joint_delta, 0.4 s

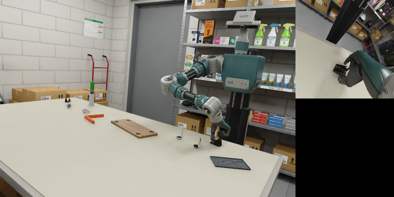R joints 63 26 -91 100 101 -82 -93, 328 23 25, 0 0 -100, -96 27 0, 28, tips 15 17 124, 15 76 125, 6 43 74, -10 40 66, -21 39 60. Torso joints 678. Base. Camera 1481 394 420, -79 -58 -18, -60 79 9

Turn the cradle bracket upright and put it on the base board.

R496499499495496502496500t500501500m500500500r500500500l500500500
